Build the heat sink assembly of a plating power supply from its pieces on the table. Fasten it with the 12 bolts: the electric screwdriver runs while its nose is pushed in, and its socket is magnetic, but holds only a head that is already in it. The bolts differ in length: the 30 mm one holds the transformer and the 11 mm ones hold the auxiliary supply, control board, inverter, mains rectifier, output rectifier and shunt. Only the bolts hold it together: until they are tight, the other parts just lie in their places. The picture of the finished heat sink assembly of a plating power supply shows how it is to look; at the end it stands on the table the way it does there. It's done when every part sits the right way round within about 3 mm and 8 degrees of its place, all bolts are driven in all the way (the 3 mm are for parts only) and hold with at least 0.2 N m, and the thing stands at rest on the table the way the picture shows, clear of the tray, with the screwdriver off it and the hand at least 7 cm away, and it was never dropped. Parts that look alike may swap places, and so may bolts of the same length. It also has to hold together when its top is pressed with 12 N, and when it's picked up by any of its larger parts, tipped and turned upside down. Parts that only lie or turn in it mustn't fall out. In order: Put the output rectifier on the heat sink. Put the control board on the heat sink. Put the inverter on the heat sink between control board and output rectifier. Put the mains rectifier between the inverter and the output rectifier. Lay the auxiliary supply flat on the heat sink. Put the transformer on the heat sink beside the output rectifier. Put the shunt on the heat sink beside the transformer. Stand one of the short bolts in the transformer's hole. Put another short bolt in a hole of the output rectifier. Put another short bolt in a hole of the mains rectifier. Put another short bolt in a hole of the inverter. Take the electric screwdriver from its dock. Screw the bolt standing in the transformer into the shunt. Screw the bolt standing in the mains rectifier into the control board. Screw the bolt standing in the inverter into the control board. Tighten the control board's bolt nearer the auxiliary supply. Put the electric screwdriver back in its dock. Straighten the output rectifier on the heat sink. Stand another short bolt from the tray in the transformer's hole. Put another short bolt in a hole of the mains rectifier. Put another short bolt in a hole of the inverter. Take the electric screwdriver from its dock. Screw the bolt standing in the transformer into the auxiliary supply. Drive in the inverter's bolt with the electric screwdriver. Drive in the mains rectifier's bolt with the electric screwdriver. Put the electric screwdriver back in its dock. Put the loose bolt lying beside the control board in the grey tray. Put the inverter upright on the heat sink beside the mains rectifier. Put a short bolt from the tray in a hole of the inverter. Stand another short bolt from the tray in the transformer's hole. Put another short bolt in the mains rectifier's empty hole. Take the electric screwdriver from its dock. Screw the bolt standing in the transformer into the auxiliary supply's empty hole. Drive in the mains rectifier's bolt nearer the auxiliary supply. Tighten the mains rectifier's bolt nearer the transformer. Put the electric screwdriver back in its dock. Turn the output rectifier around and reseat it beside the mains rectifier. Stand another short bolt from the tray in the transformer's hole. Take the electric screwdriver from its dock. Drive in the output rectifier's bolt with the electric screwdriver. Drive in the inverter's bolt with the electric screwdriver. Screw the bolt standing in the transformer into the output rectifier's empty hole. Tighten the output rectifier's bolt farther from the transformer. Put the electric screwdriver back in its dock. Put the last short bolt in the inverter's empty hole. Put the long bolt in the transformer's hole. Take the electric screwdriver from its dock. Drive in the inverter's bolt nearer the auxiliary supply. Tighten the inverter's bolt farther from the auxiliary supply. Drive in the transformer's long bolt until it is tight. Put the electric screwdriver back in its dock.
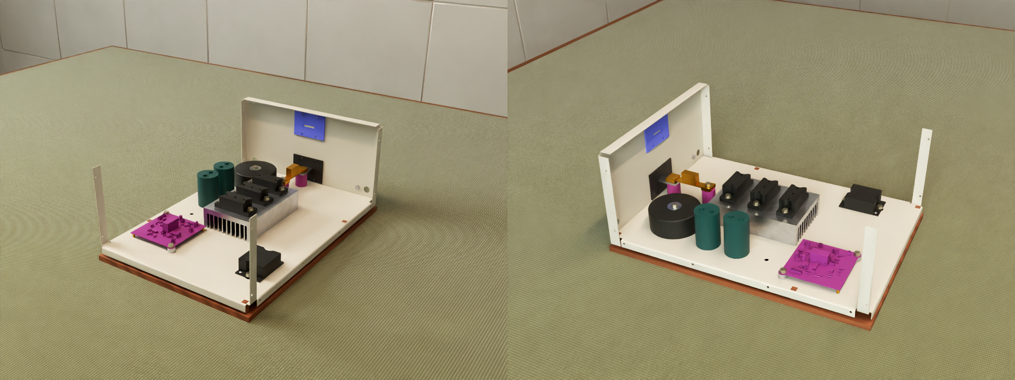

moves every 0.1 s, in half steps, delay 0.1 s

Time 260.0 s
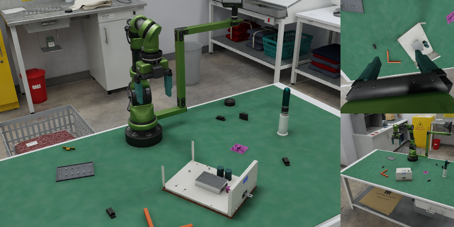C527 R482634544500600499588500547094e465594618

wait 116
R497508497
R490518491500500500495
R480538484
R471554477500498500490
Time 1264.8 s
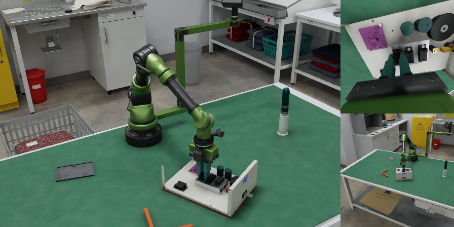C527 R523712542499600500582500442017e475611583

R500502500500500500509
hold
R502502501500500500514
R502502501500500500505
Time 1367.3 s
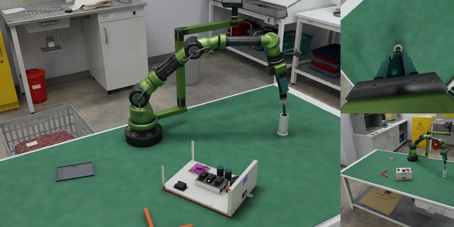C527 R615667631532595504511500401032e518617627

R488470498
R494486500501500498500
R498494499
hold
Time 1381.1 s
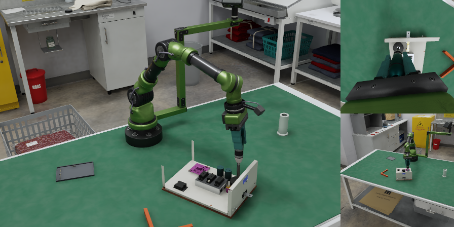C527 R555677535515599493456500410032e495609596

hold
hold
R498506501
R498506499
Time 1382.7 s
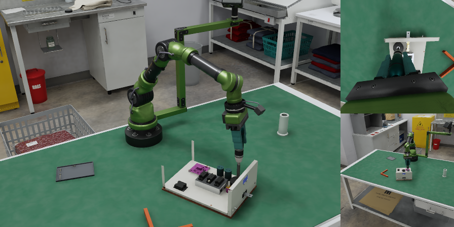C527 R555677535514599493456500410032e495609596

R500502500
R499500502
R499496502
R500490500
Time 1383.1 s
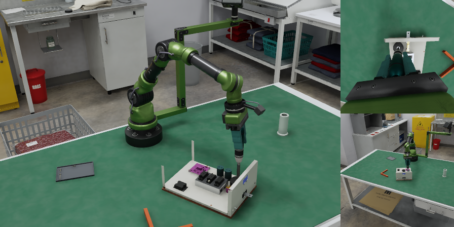C527 R555677535515599493456500410032e495609596

R501480498
R500474500
R498474501
R498476501
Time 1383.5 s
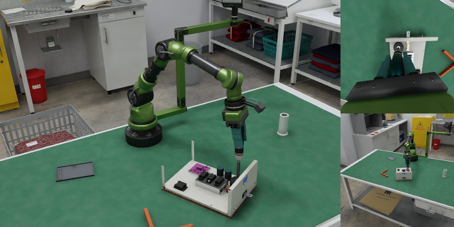C527 R555674535515599493456500410032e494609597

R496480501
R494484500
R493488502
R495492503
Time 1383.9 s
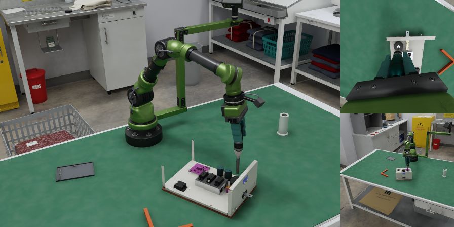C527 R554670535515599493456500410032e494608597

R497496503
R498498501
hold
hold
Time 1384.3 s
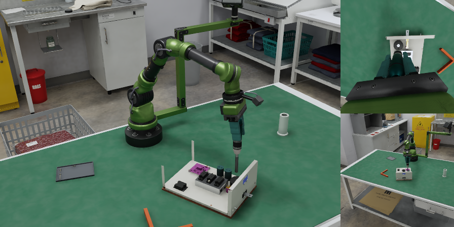C527 R553669536515599493456500410032e493607598

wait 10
R502502501
R504508499
R507520498
R507528498
R507526498
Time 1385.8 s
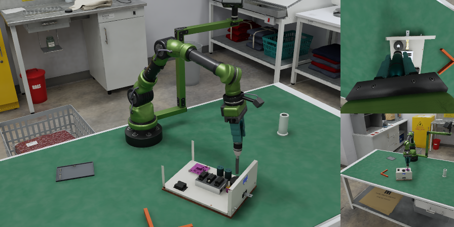C527 R554671535515599493456500410032e494608597

R505518497
hold
hold
hold
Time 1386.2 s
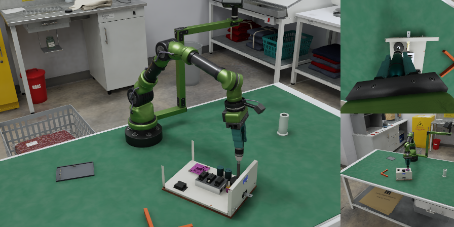C527 R555676535515599493456500410032e495609596

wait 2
R500500500
R498504499
R498506499
R498504499
R500502500
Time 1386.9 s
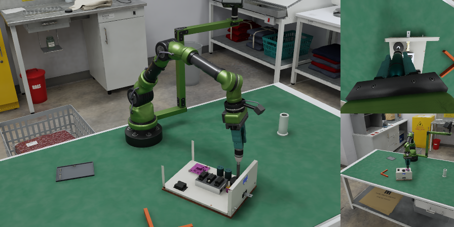C527 R555676535515599493456500410032e495609596

hold
hold
hold
hold
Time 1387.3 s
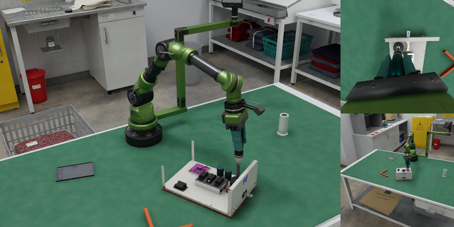C527 R555677535515599493456500410032e495609596

hold
hold
Re512502508
R500502500
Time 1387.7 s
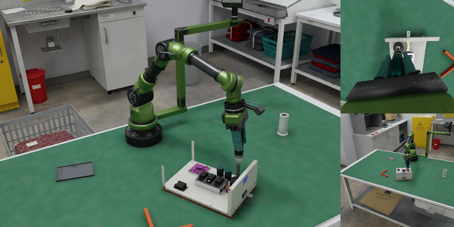C527 R555677535515599493456500410032e495609596

R499504502
R500504500
R500508500
R500508500501500502500
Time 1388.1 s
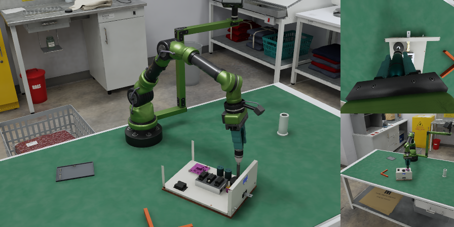C527 R555677535515599493456500410032e496609598

hold
hold
R500506500
hold
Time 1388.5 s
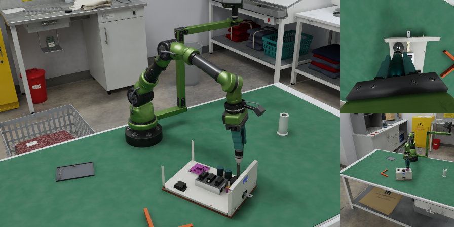C527 R555677535514599493456500410032e496610597

hold
R499506502500500500500
hold
hold
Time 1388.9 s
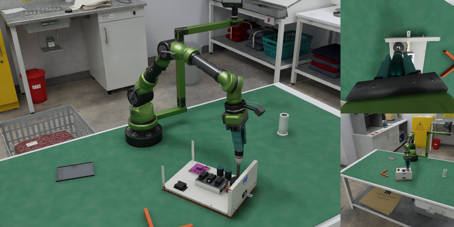C527 R555677535514599493456500410032e496610597

R499506502
R498506501
hold
R498506499
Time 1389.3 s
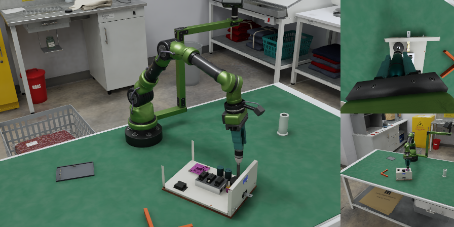C527 R555677535515599493456500410032e496609598

hold
hold
R501506498
hold
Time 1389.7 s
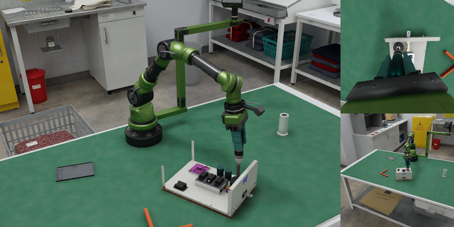C527 R555677535515599493456501410032e496609597

R500502500
R499502502
R499502502
hold
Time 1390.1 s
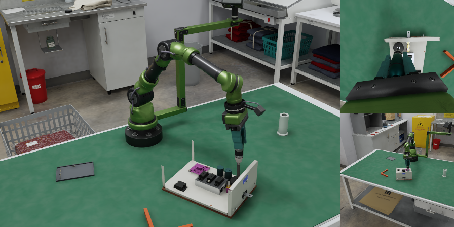C527 R555677535515599493456500410032e496610597

hold
hold
hold
hold
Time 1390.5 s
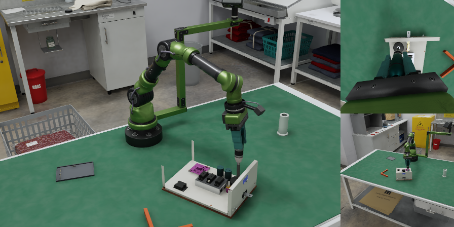C527 R555677535515599493456500410032e496610597

hold
R500502500
R500498500
R500494500
R498486499
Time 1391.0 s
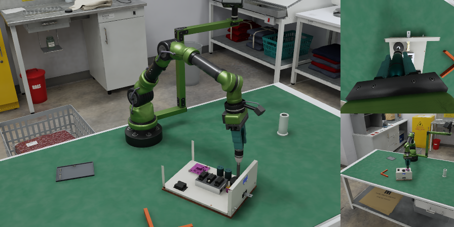C527 R555677535514599493456500410032e496610597

R499476498
R501472498
R500472500
R498476501
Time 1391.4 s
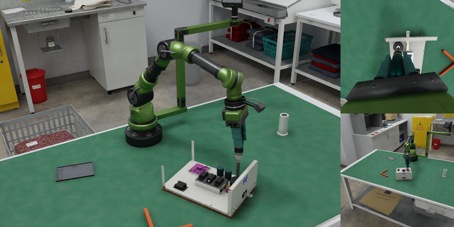C527 R555673534514599494456500410032e496609597

R495482503
R494488505
R495490503
R498492501
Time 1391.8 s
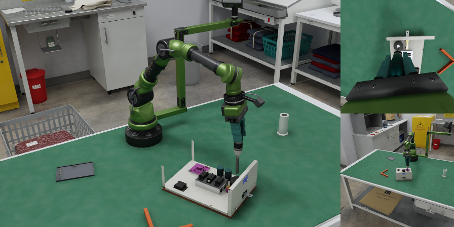C527 R554669535514599494456500410032e495608598

hold
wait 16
R498498499
hold
hold
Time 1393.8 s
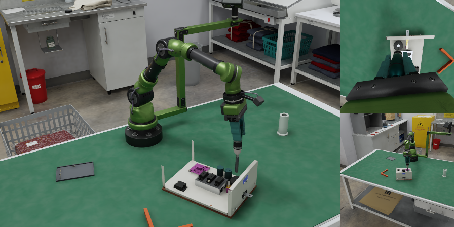C527 R553669535514599494456500410032e495608599

R499498502
hold
hold
hold
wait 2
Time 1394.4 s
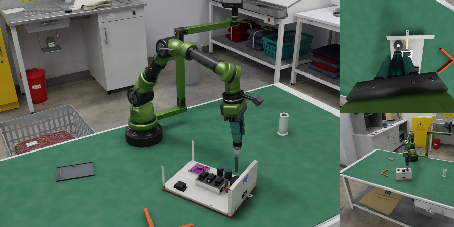C527 R553669535514599494456500410032e495608599

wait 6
R500502500
R501508498
R502518499
R505526497
R506528500
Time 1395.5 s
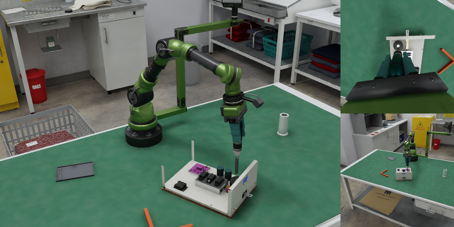C527 R554671535514599494456500410032e495608598

R504520499
R502512499
hold
R500500500
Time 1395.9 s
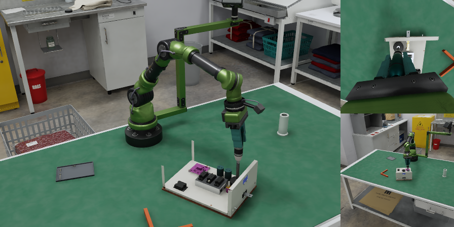C527 R555676535514599494456500410032e496609598

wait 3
R500500500
R500504500
R500504500
R501502498
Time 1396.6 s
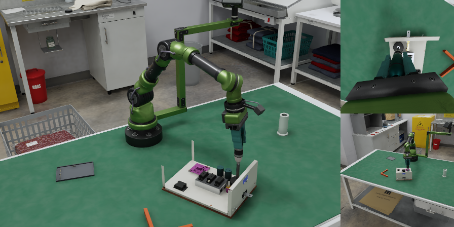C527 R555677535514599494456501410032e496609598

R501500498
R500500500
hold
R500500500
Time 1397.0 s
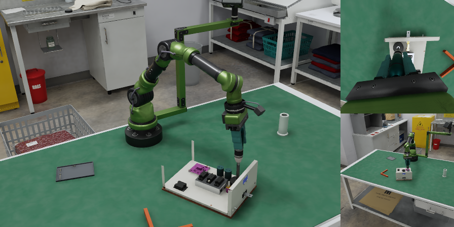C527 R555677535514599493456500410032e496610597

hold
hold
hold
hold
hold
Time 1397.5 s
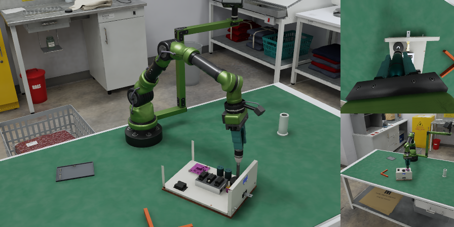C527 R555677535514599494456500410032e497610597

hold
R500498500
R500492500
R500488500
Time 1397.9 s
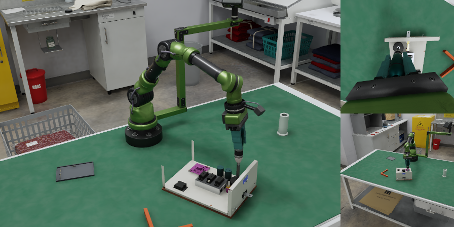C527 R555677535514599494456500410032e496610597

R501482498
R500476500
R500474500
R499474502
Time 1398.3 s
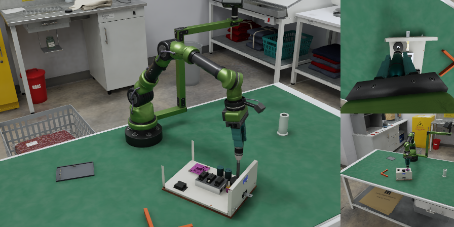C527 R555674534514599494456500410032e496609598

R496480501
R493486502
R493490502
R495492503
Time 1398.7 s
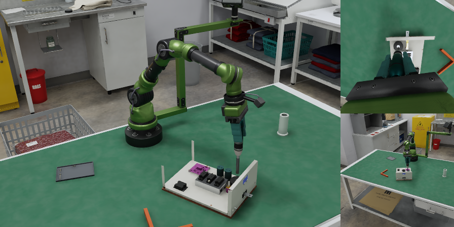C527 R554670535514599494456500410032e496609598

R498492501
R498496501
hold
hold
